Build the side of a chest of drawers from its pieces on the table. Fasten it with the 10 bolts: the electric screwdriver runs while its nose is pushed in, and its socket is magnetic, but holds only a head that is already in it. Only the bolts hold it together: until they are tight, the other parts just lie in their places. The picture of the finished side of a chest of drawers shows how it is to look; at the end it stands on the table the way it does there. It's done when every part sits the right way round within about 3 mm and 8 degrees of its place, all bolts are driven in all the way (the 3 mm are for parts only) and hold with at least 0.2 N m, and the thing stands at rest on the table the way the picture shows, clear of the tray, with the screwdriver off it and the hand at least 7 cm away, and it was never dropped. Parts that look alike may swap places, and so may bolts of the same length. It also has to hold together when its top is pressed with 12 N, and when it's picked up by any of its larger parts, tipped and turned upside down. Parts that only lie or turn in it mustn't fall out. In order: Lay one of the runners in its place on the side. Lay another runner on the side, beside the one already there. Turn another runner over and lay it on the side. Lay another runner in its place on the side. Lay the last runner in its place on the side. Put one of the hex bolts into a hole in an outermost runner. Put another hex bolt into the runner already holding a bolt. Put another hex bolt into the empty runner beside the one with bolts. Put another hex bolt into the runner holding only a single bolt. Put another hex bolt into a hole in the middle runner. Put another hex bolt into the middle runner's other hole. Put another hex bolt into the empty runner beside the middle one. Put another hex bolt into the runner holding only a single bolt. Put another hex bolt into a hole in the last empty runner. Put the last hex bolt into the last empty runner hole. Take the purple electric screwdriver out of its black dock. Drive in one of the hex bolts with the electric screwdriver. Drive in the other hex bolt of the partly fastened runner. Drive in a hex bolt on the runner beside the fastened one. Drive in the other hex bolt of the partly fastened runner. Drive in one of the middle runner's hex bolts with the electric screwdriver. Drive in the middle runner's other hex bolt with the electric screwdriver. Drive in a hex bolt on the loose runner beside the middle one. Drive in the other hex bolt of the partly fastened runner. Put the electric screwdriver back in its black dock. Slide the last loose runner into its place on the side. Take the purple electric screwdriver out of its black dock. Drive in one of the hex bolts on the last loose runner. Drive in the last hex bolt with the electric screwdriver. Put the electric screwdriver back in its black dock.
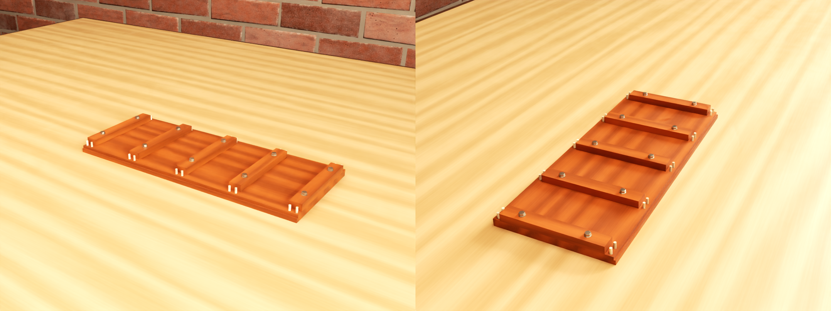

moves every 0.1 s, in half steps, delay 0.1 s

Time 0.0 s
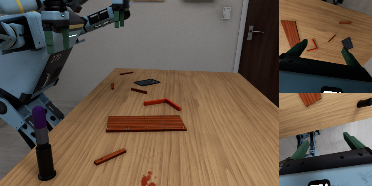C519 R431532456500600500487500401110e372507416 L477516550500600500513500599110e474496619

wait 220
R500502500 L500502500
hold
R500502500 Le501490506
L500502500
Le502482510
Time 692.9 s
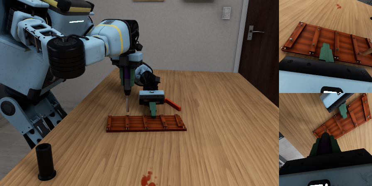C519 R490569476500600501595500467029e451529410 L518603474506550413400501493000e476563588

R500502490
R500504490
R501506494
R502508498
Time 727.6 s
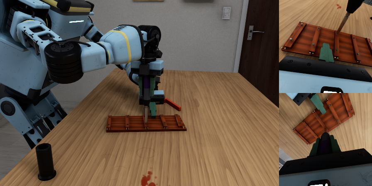C519 R509573458500600500595500467029e450532410 L517603474506550413400501493000e476563588

hold
hold
R502510500
R502512500
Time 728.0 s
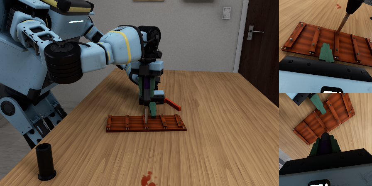C519 R509573458501600501595500467029e450532410 L517603474506550413400501493000e476563588

hold
hold
hold
R502512498
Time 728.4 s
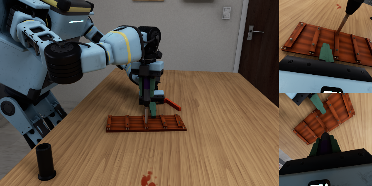C519 R509573458501600500595500467029e450532410 L517603474506550413400501493000e476563588

hold
hold
hold
R502512500
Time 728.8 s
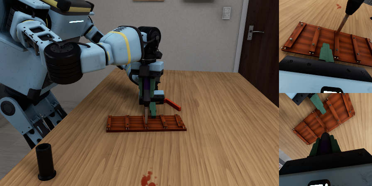C519 R509574458501600501595500467029e450532410 L517603474506550413400501493000e476563588

hold
hold
hold
hold
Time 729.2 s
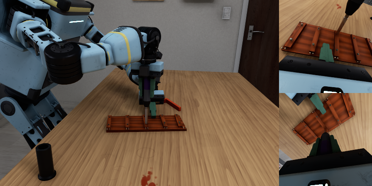C519 R509574458501600500595500467029e450533410 L517603474506550413400501493000e476563588

R502512498
hold
hold
R502512500
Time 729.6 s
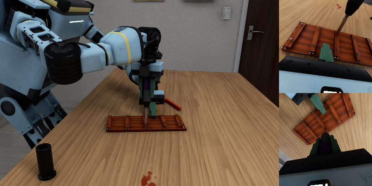C519 R509574458501600501595500467029e450533410 L517603474506550413400501493000e476563588

hold
hold
hold
R502512498
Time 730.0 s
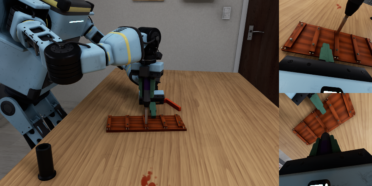C519 R509574458501600500595500467029e450533410 L517603474506550413400501493000e476563588

hold
hold
R502512500
hold
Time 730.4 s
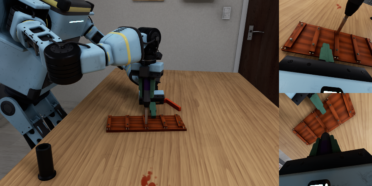C519 R509574458501600501595500467029e450533410 L517603474506550413400501493000e476563588

hold
R502512498
hold
hold
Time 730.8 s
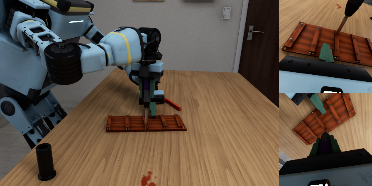C519 R509574458501600501595500467029e450533410 L517603474506550413400501493000e476563588

R502512500
hold
hold
hold
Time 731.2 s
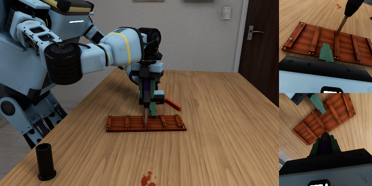C519 R509575458500600500595500467029e450533410 L517603474506550413400501493000e476563587

R502512498
hold
hold
R502512500
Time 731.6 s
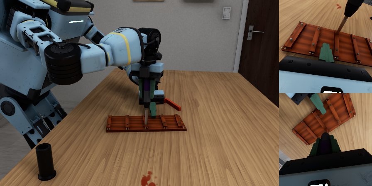C519 R509575458500600501595500468029e450533410 L517603474506550413400501493000e476563587

hold
hold
hold
R502514498
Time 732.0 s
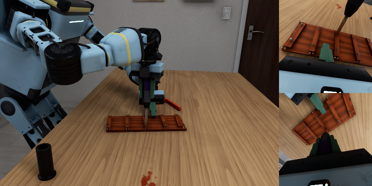C519 R509575458500600500595500467029e450533410 L517603474506550413400501493000e476563587

hold
R502512500
hold
hold
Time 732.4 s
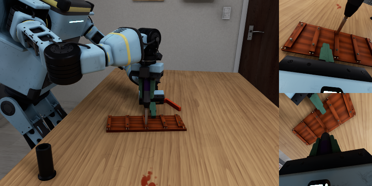C519 R509575458500600500595500467029e450533410 L517603474506550413400501493000e476563588

hold
hold
Re490602546
hold
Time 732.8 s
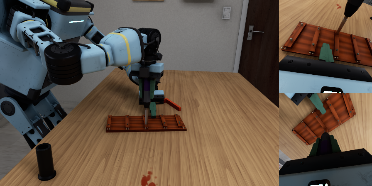C519 R509575458500600500595500468029e450538412 L517603474506550413400501493000e476563587

hold
hold
hold
hold
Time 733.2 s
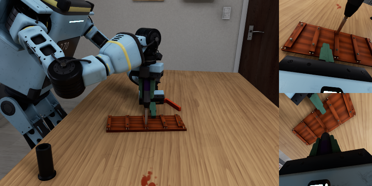C519 R509575458501600500595500467029e449545416 L517603474506550413400501493000e476563587

hold
hold
hold
hold
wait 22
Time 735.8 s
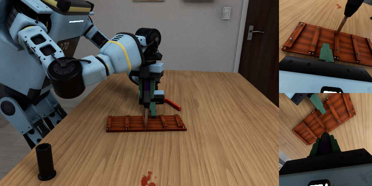C519 R509575458501600500595500467029e449545416 L517603474506550413400501493000e476563587

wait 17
R502506498
R502498498e501488492
R502492498
R502488500e503480491
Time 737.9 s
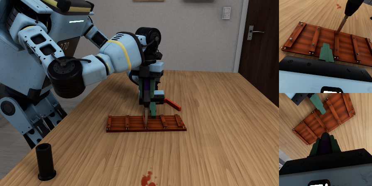C519 R509574458500600501595500467029e449544415 L517603474506550413400501493000e476563588

R504480499
R506476499e509474492
R519486503e516472497
R537490504e523466506
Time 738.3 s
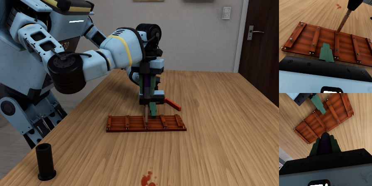C519 R509570458500600500595500467029e451538414 L518603474506550413400501493000e476563588

R558492508e538454518
R575492511e547450528
R571492510
R554494507
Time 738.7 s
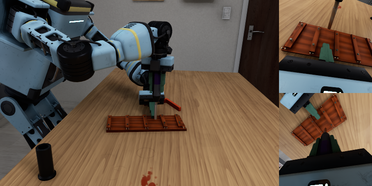C519 R522568460500600501595500467029e460530419 L518603474506550413400501493000e476563587

R531500503
R514506500
hold
hold
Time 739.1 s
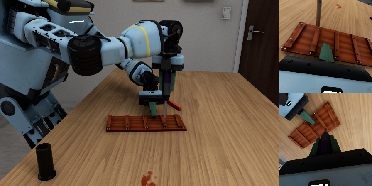C519 R528569460500600500595500467029e462529422 L518603474506550413400501493000e476563588

hold
hold
hold
hold
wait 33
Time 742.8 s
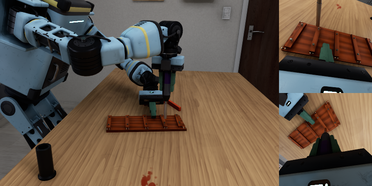C519 R528569460500600501595500467029e462529422 L518603474506550413400501493000e476563588

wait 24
R501500496
R501502492
R498504490
R499506492
R501508496
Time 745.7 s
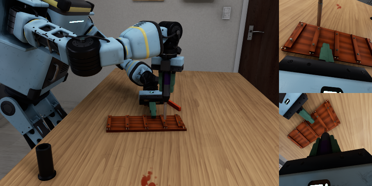C519 R527569459500600501595500467029e461530421 L518603474506550413400501493000e476563588

R502510498
R502512500
R502512500
R502512500
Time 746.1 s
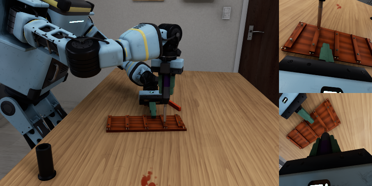C519 R527572459500600501595500467029e461531421 L518603474506550413400501493000e476563588

R502512498
R502516500
hold
R502510500
